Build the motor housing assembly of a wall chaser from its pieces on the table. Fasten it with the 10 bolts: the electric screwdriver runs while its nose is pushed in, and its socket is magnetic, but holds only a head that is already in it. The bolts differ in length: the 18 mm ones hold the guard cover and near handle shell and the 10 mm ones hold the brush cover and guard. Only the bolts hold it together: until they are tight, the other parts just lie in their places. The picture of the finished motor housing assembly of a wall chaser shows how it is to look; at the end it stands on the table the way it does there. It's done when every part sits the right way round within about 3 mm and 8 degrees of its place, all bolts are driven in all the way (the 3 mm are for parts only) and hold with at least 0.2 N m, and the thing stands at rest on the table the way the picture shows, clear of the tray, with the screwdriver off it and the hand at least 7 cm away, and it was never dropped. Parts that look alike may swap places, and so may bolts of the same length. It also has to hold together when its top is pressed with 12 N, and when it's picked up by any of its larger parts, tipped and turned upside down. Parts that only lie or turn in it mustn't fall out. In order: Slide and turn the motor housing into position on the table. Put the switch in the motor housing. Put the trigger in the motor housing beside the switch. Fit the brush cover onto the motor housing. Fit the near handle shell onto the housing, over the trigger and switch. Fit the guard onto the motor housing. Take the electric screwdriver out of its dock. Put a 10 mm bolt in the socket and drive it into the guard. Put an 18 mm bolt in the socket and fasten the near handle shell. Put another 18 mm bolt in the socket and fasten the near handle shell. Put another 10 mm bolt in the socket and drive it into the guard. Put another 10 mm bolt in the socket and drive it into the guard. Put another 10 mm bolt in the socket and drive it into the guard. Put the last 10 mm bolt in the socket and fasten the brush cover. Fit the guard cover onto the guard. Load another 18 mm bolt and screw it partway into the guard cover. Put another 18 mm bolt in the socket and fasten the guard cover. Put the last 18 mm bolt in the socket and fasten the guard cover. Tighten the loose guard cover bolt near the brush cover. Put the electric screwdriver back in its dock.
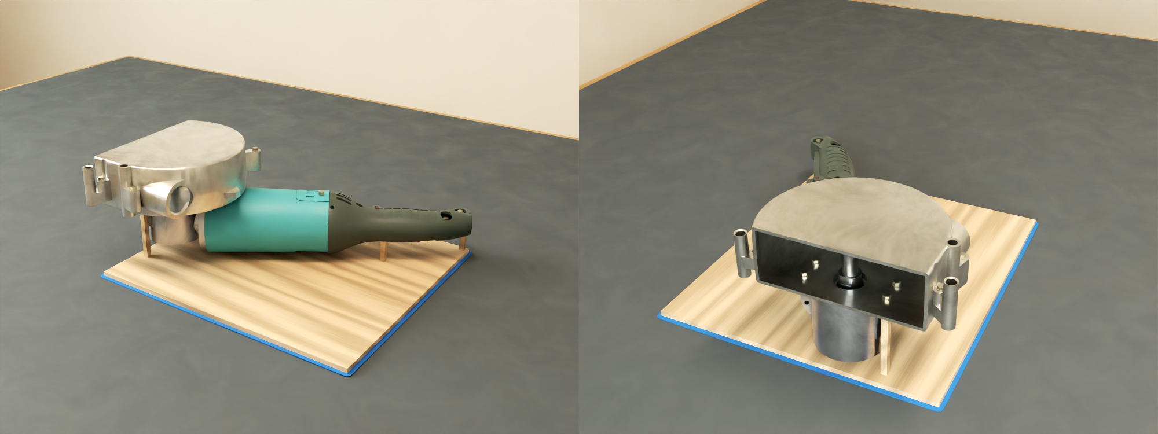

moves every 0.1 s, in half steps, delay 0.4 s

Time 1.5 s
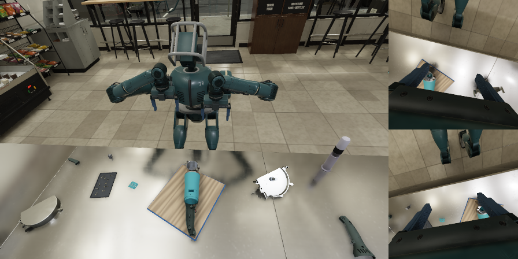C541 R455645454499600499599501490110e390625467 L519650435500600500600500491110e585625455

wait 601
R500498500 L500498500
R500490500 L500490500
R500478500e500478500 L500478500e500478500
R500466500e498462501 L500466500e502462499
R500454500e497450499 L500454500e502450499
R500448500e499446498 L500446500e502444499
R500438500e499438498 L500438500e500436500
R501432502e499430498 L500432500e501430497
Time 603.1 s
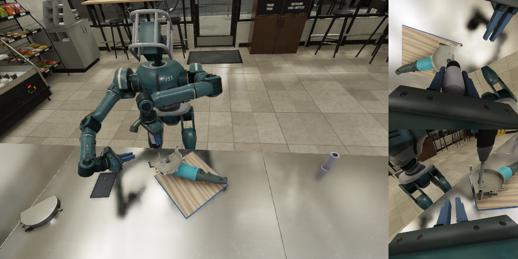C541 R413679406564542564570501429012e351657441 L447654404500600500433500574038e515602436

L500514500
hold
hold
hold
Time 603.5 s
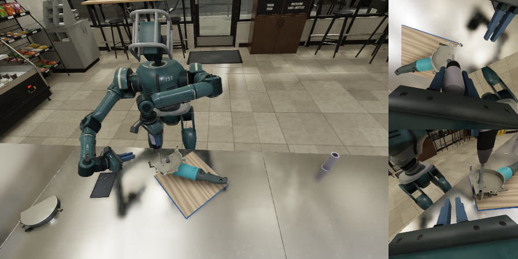C541 R413679406564542564570501429012e352657441 L447655404500600500433500574038e515603435

L500512500
hold
hold
hold
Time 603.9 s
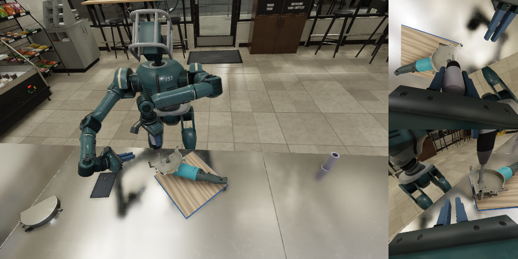C541 R413679406564542564570501429012e352657441 L447656404500600500433500574038e515603435

hold
hold
hold
hold
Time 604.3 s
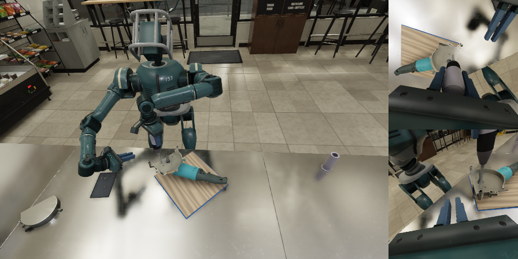C541 R413679406564542564570501429012e352657441 L447656404500600500433500574038e515603435

hold
L500512500
hold
hold
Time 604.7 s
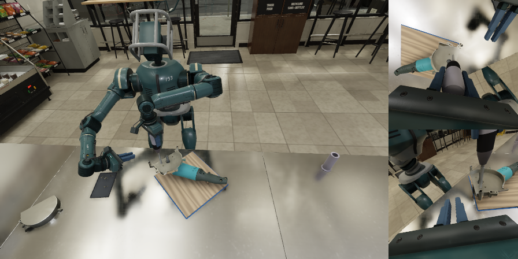C541 R413679406564542564570501429012e352657441 L447656404500600500433500574038e515603435

hold
L499512498
hold
hold
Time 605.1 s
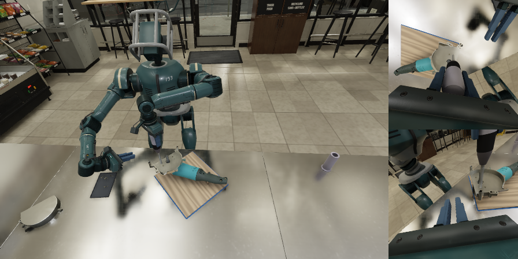C541 R413679406564542564570501429012e352657441 L447656404500600500433500574038e515603435

L500512500
hold
hold
L500512500
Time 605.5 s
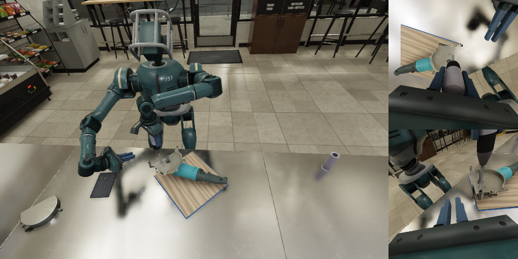C541 R413679406564542564570501429012e352657441 L446656404500600500433500574038e514604435

hold
hold
hold
hold
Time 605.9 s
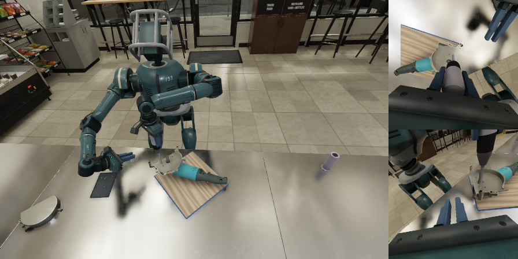C541 R413679406564542564570501429012e351657441 L446657404500600500433500574038e515604435

hold
hold
hold
hold
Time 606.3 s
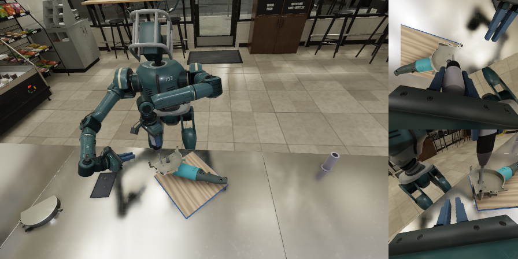C541 R413679406564542564570501429012e351657441 L446657404500600500433500574038e515604435

hold
hold
hold
hold
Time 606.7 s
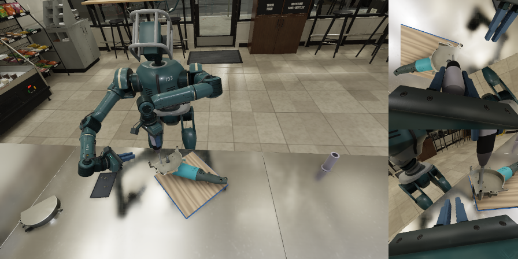C541 R413679406564542564570501429012e351657441 L446657404500600500432500573038e515604435

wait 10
L500504500
L500496500
L500484500
L501472502
L501452502
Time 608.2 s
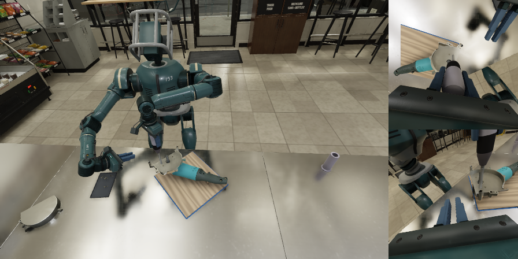C541 R413679406564542564570501429012e351657441 L446657404500600500433500574038e515604435

L499448503
L500458500
L500474500
L500486500
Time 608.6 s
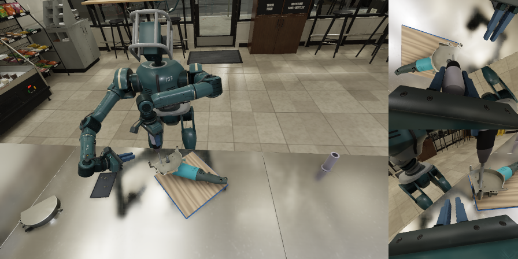C541 R413679405564542564570501429012e351657441 L447654404500600500433500574038e515602436

hold
hold
hold
hold
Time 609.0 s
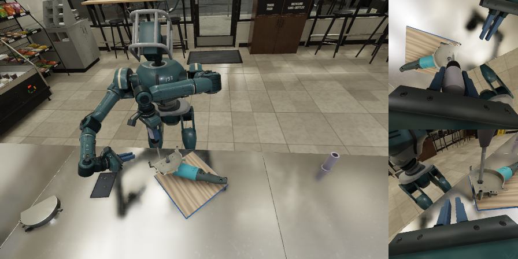C541 R413679406564542564570501429012e351657441 L447646404500600500433500574038e514599437

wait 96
R500500500501502502500 L500494500
R497500499506506508500 L502488499
R492500497513514518500 L507478501
R485502496519522531500 L515466504
R479504497525528541500 L530456508
R476504496531536548500 L550448512
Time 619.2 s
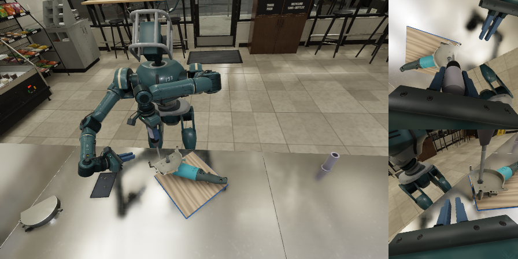C541 R413679405564542564570501429012e351657441 L447645404500600500433500574038e514599437

R473504495534540550500 L569452517
R473504495535544552500 L586462520
R473504495534544550503 L596472522e581494538
R475504494533546549500e472474511 L599480523
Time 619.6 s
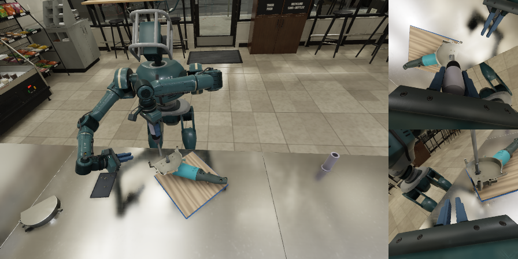C541 R410679405564548560556525421012e348654442 L450639405500600500433500574038e516596439

R474504496532550547500 L601488524
R473504495532552547496 L603496523
R472506495532552545495 L603500523e578514550
R472508495531554543500 L605500522e574504561
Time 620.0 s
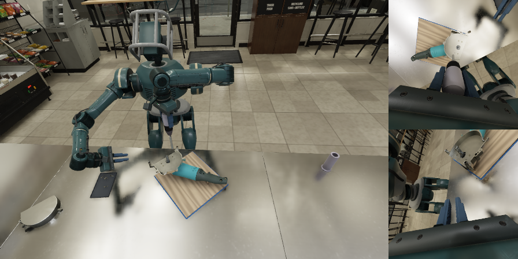C541 R404680404562557554515558420013e342650444 L467631409499600500433500574038e531594445

R470506496530554541500 L603500523
R472508495529556539500 L600500522e561518560
R473508493526558538500 L591502520
R471508494526562538500 L577502515
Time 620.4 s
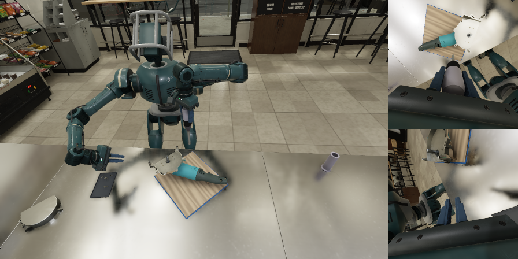C541 R399681403559566545466572440010e337645447 L489630414499600500433500574038e548597455

R471506494527562534500 L556502512
R471510494525564530500 L535502508
R468512493523564531500 L518500505
R469512494522566529500
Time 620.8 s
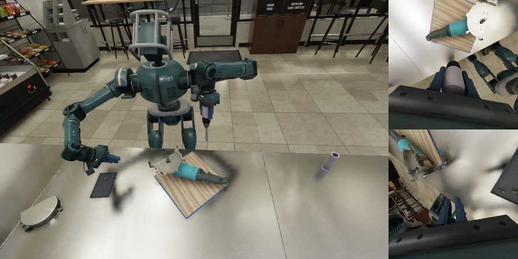C541 R393683402555575536427565477010e332641451 L510631418499600500433500574038e561601467

R472512495521568526500
R473514495520570524500 L500496500
R475514494519570522503
R475516494517570518500
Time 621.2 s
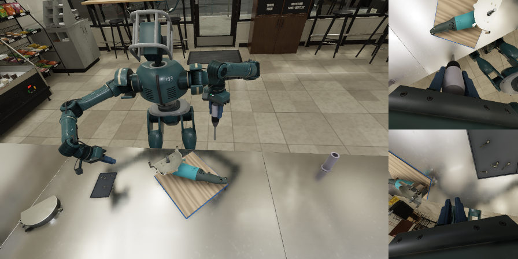C541 R387684400551582526414545525010e328638455 L518632420500600500433500574038e565604472

R475518494516572517500
R475520494516572515496
R477522493515574513500
R481524493513574509500e488492517
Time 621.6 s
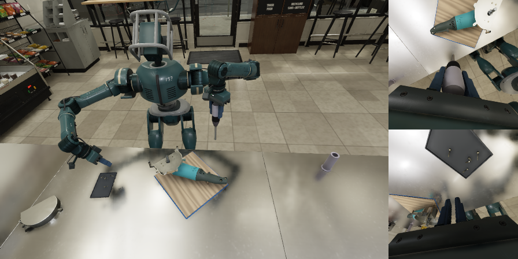C541 R381687399545588514432524570011e324636459 L518632420500600500433500574038e565604472

R483526492511574506500 Le500496500
R484526494511574504500e489498518
R485528496508568503500 Le501492502
R488536499507558501500e493514514
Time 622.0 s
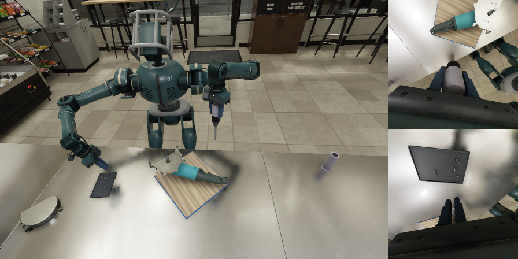C541 R376691397539592501476509597008e321635463 L518632420500600500433500574038e565604472

R491536495504544498500
R491548500502526499500
R495544498500512500500
R497538499
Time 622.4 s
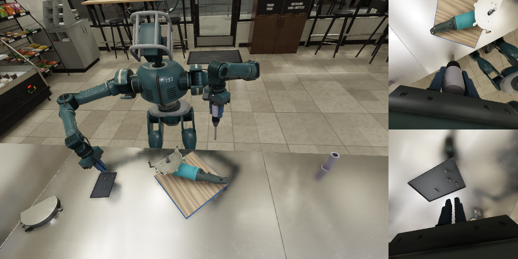C541 R373698396533594489527502596008e319634467 L518632420500600500433500574038e565605472

R497528499
R498520501
R500510500
hold
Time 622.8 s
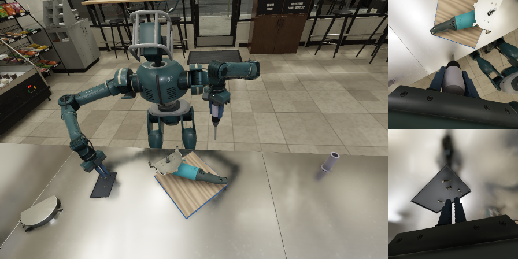C541 R371706395530594484548500588008e319637468 L518632420500600500433500574038e565604472

hold
hold
hold
hold
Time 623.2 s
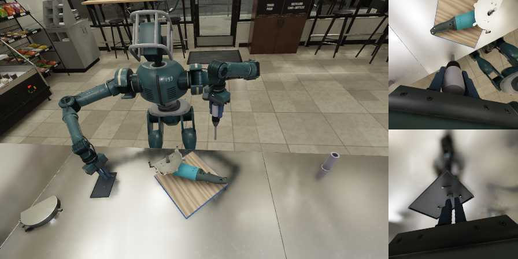C541 R371711395530594483548500588008e319638467 L518632420500600500433500574038e565604472

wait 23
R500502500
R500506500
R501510502
R501510502
R500510500
hold
R500504500
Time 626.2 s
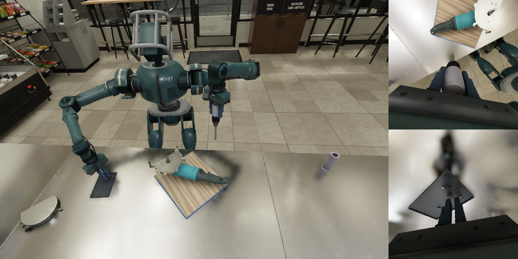C541 R371711395530594483548500588008e319639467 L518632420500600500433500574038e565604472

R500502500500500500497
hold
R500502500500500500497
hold
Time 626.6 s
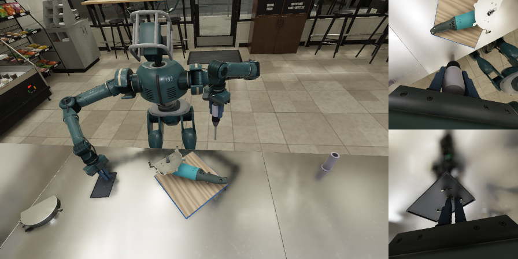C541 R371713395530594484548500588008e319639467 L518632420500600500433500574038e565604472

hold
R500502500500500500504
hold
hold
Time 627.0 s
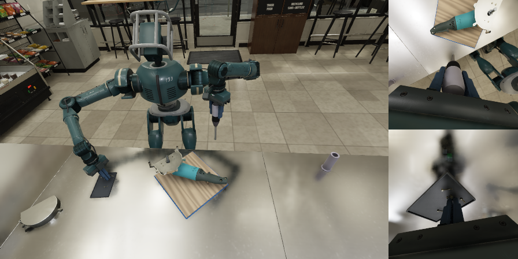C541 R371713395530594483548500588002e319639467 L518632420500600500433500574038e565604472

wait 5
Re500524509
hold
hold
R498502501
hold
hold
hold
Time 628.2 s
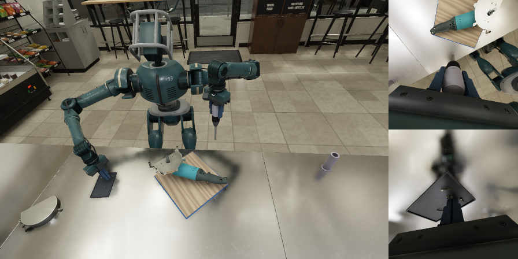C541 R371713395530594483548500588002e319642468 L518631420500600500433500574038e565604472

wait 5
R498498501
R498492501
R502480499500498500500
R504466498496494500500
R506456499489484501500
R509450500483470501500
R513450499478456504500
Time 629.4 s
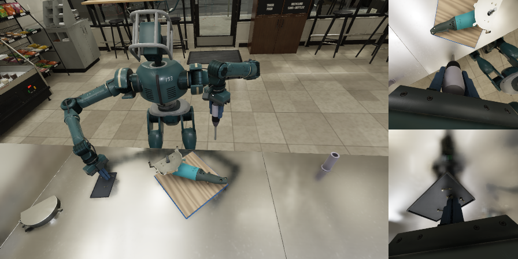C541 R371712395530594483548500588002e319642468 L518632420500600500433500574038e565604472

R517456499469446505500
R523460498463440506500
R529466500461438507500
R533470500460438509500
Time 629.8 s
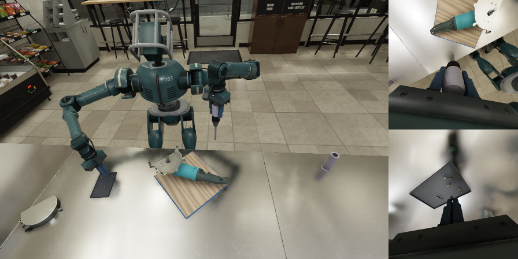C541 R373703395532593480533509594002e318640470 L518632420500600500433500574038e565604472

R536474501459440512500
R537478503458442515500
R539478504457442516500
R541480503455444516500
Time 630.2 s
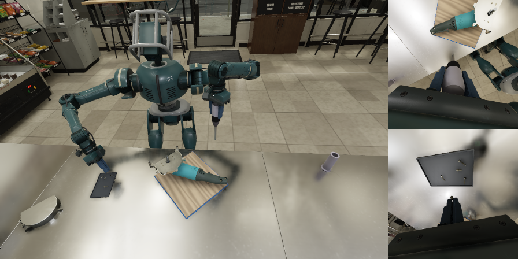C541 R378695395538588471490535593002e316638473 L518632420500600500433500574038e565604472

R540484501456444518500
R540488501455446521500e500496500
R543490502453448522500
R544492504453448522500
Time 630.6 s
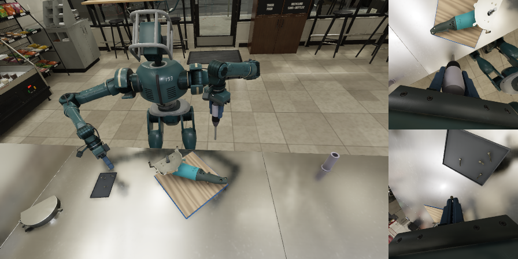C541 R386690396543582462449557565002e315638474 L518632420500600500433500574038e565604472

R544494504454450523500
R543494502450452525500
R544494504449454528500
R542496505449454528500
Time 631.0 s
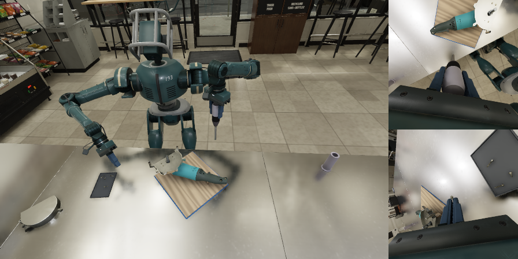C541 R395688396548575454423561519002e316638474 L518632420500600500433500574038e566603472

R542494505450456530500
R540496506452460529500e506508484
R537496503455466527500
R529496502463474521500
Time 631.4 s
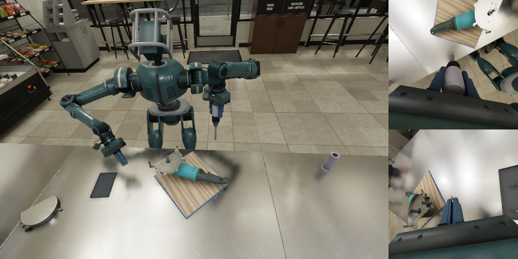C541 R404687397552566446415543470002e317640473 L518632420500600500433500574038e566603472

R519496502475482513500
R510500502488490508500
hold
R500498500498500501500
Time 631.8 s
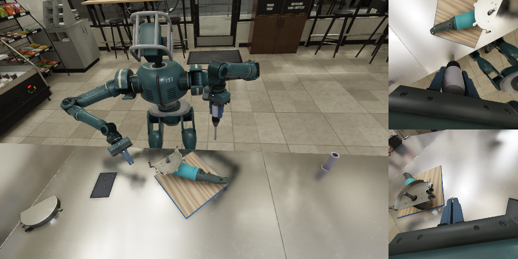C541 R412686398555557440422509438002e318642470 L518632420500600500433500574038e565605472

hold
hold
hold
hold
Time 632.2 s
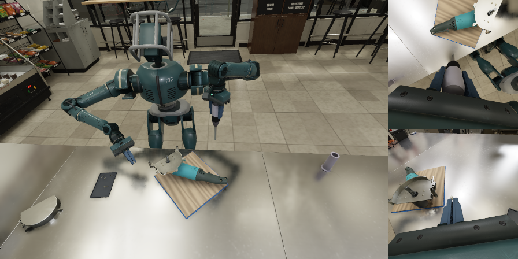C541 R414686398557555439426500432002e319643469 L518632420500600500433500574038e565604472

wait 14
L496498500
L484498499
L464496494500498500500
L442492489500496500500
L422490483500496500500
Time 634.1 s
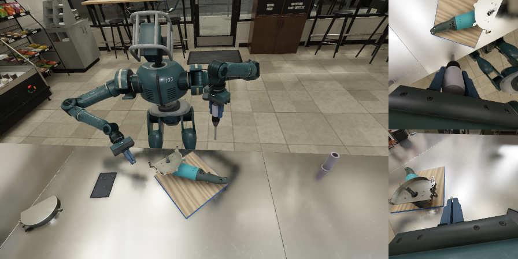C541 R414685398556555438426500432002e319643469 L518632420500600500433500574038e565604472

L404488478500496500500
L396488475500494500500e433464445
L392490475500494500500
R500500500 L393492477500494500500
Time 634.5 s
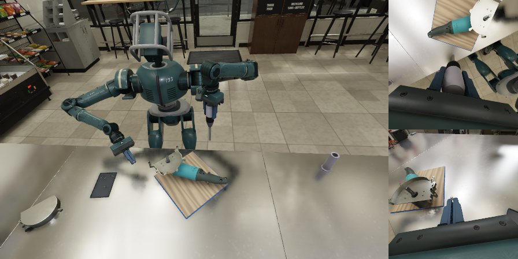C541 R414685398556555438426500432002e319643469 L509631419500600500431500573038e562602468

L391494478498494501500
L393494478498494501500e414474460
R500500500 L393492478
L395490478500496500500
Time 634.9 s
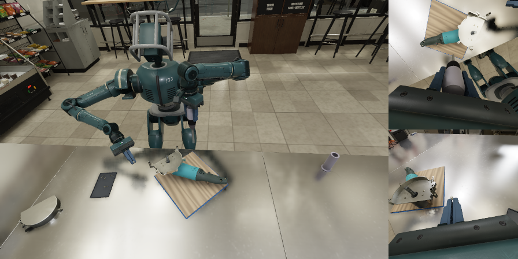C541 R414685398556555438426500432002e319643469 L488629413500600501428500570038e548595457

L395492478498494501500
L393494477498494501500
L393498477498494501500
L393504477500494500500
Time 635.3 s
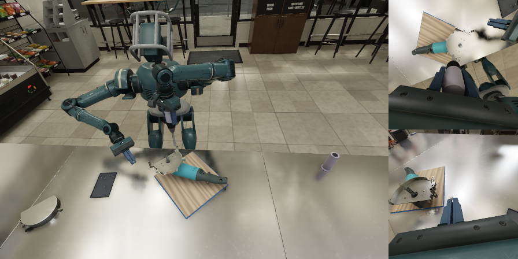C541 R414686398556555438426500432002e319643469 L465628408500600500426500567038e530591447

L395508478500494500500
L400512480498496501500
L409518480498498501500
L425526481498498501500
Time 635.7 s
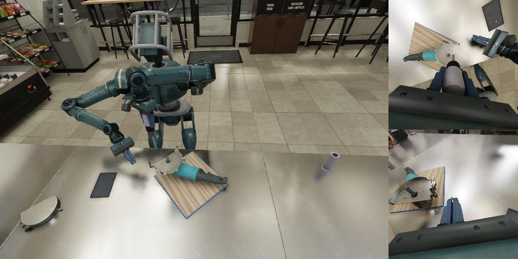C541 R414686398556555438426500432002e319643469 L442628403500600500423500564038e508590442

L445532486
L467534491
L484530494
L492524497
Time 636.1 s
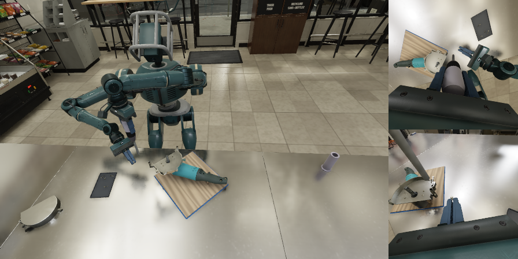C541 R414686398556555438426500432002e319643469 L422631399500600500421500562038e484594441

L498516501
L501506502
R500498500 L502500499
L500498500
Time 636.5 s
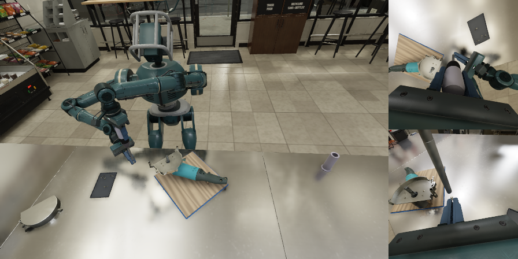C541 R414686398556555438426500432002e319643469 L415639397500600500421500561038e474599442

hold
hold
hold
hold
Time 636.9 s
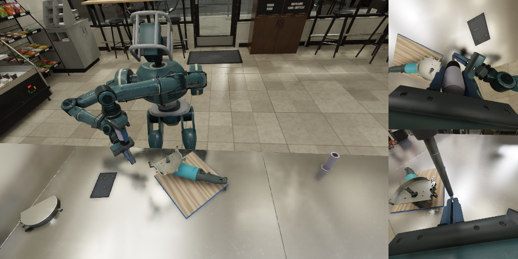C541 R414685398556555438426500432002e319643469 L415640397500600500421500561038e474600441

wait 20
L501500502
L501502502
L500502500
L500502500
L500502500
L500502500
L500502500
